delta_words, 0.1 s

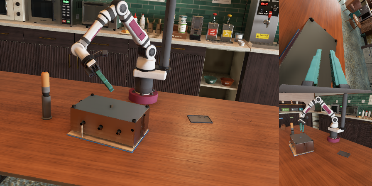R -96 400 1118, 66 53 -53, -13 -62 -77, 20. Camera 1355, 3 35 94, 100 -8 0

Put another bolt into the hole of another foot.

R right 33 up 3 away 14 tipnear 5 ccw 15 tipleft 8
